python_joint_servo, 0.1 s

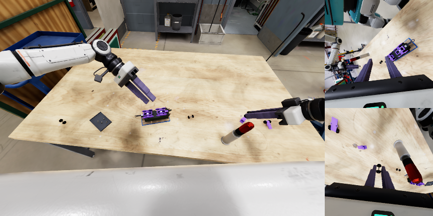R joints -16 43 37 118 70 -94 -24, 381 -424 148, 42 29 -86, -44 89 8, 19. L joints 88 33 -102 76 141 -72 -2, 452 46 195, -37 -64 -67, 34 58 -74, 49. Torso joints 387. Base. Head -2 56. Camera 141 -3 584, 56 -2 -83, -4 -100 0
right.servo_j([-0.275, 0.743, 0.647, 2.060, 1.229, -1.641, -0.424])
right.gripper.move(0.019)
left.servo_j([1.537, 0.577, -1.787, 1.321, 2.466, -1.258, -0.031])
left.gripper.move(0.049)
torso.move(0.387)
base.move(0.000, 0.000, 0.000)
head.move(-0.036, 0.978)

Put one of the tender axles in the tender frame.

right.servo_j([-0.146, 0.773, 0.513, 2.082, 1.249, -1.658, -0.322])
right.gripper.move(0.016)
left.servo_j([1.536, 0.578, -1.787, 1.321, 2.467, -1.258, -0.032])
